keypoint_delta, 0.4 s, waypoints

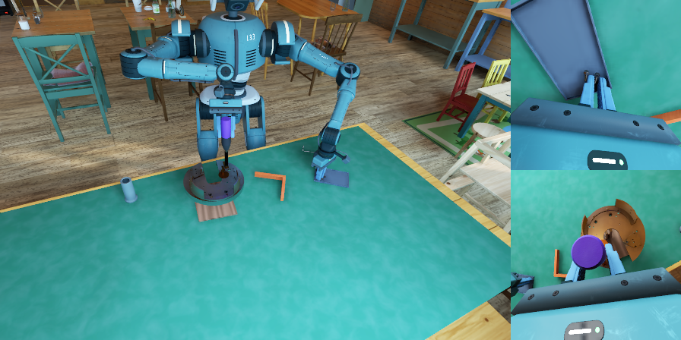R -68 614 881, 5 82 -58, -100 0 -8, 35. L 327 861 958, 0 100 0, -70 0 -71, 8. Base. Camera 876, 4 66 75, 100 -6 0

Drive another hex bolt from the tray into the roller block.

R499503499467500498535500503 L500502499506499506494499495 B500500500
